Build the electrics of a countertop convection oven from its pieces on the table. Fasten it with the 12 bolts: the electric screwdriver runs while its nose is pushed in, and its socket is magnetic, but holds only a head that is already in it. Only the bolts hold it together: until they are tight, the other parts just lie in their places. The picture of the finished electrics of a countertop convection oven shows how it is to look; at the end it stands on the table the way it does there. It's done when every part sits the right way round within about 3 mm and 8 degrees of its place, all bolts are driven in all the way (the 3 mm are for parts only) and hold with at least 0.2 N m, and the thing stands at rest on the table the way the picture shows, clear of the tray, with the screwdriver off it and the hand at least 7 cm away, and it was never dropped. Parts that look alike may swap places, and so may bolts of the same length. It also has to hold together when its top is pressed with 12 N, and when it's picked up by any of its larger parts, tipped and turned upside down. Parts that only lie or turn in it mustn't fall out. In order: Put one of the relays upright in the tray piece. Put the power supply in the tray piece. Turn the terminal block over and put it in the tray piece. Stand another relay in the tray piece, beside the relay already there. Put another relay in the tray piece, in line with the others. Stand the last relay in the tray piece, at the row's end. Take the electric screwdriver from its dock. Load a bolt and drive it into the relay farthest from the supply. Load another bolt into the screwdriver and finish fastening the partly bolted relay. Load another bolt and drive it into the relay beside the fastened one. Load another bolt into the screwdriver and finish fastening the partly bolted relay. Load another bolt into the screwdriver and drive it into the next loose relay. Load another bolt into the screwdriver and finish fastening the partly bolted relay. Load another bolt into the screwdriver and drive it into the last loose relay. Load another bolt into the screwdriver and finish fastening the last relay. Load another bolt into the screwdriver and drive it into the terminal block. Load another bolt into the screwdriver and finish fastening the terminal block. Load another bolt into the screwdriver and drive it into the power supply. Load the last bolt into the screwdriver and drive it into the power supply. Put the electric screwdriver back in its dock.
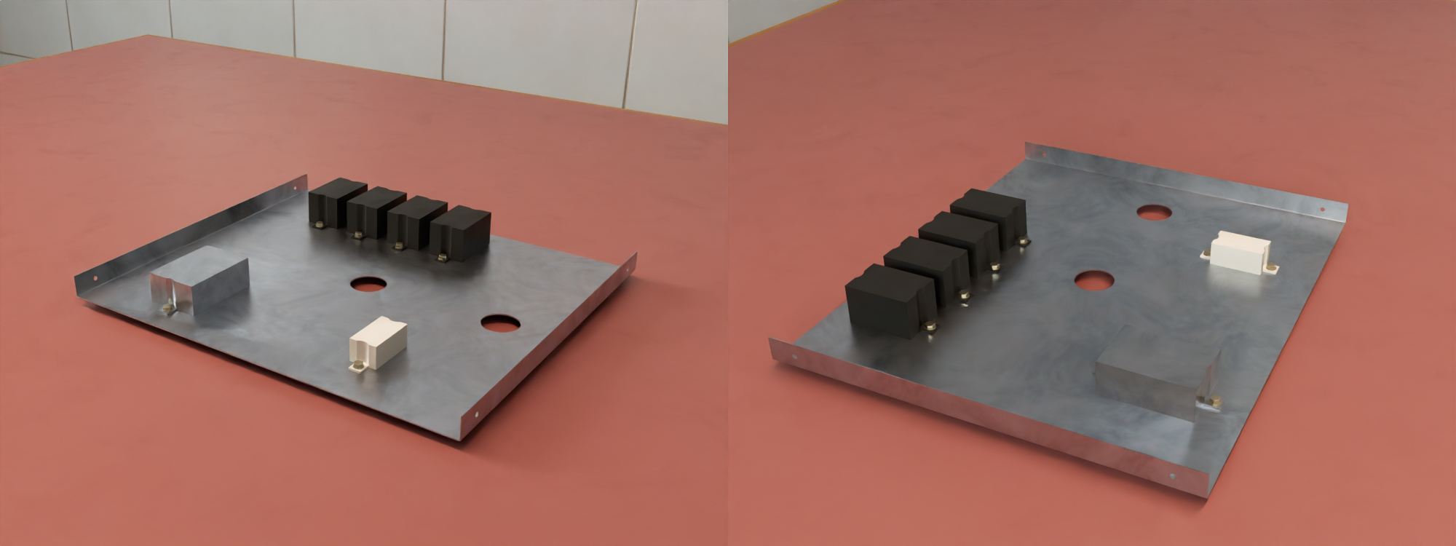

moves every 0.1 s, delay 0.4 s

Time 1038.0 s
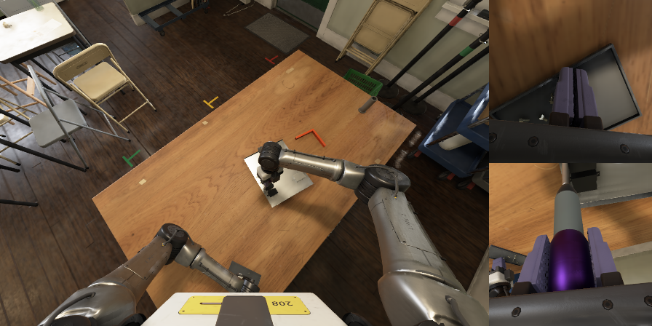C569 R528675295511596476588502547036e597616275 L490719187473595486454500589002e435655235 E500569

hold
hold
hold
hold
hold
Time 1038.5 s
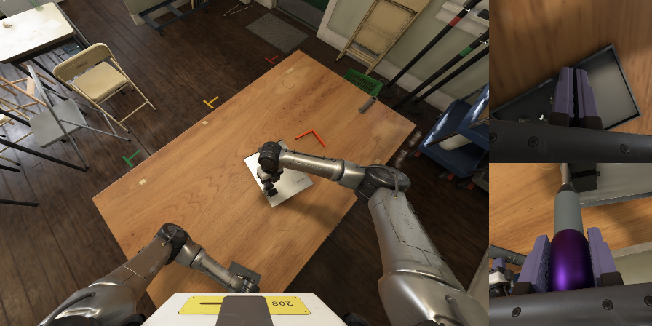C569 R528675295511596476588502547036e597616275 L490719187473595486454500589002e435655235 E500569

hold
hold
hold
Re490549465
hold
